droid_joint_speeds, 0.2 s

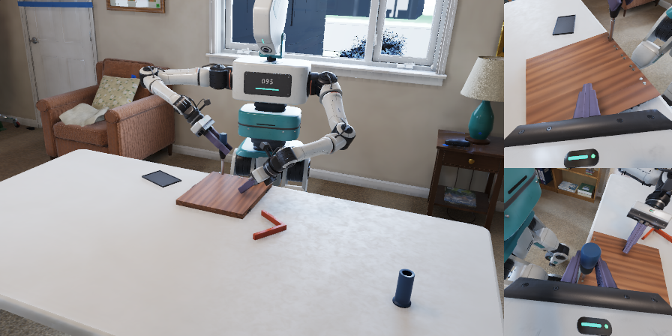R joints 86 80 -102 132 -63 43 -57, 314 -125 132, 1 75 -66, 100 -1 1, 31. L joints 60 20 -67 66 -75 77 -80, 472 -21 37, -29 -66 -69, -91 41 0, 0. Torso joints 314. Base. Camera 2027 330 767, -91 -19 -37, -21 98 3

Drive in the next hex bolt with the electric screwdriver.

[0.00, 0.00, 0.00, 0.00, 0.00, 0.00, 0.00, 0.87, 0.00, 0.00, 0.00, 0.00, 0.00, 0.00, 0.00, 1.00, 0.000, 0.000, 0.000, 0.00]
